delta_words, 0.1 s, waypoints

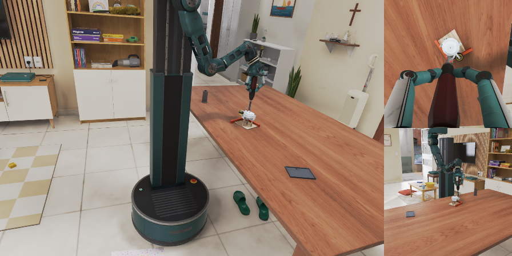R 394 404 1409, 5 100 3, -89 3 45, 25, tips 0 -22 149, 17 10 149, -18 10 148. Base. Camera 627, 3 44 90, 100 -8 0

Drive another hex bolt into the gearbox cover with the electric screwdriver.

R down 3 tipaway 0 close 14t499528484i483475484m522475480 B500500500
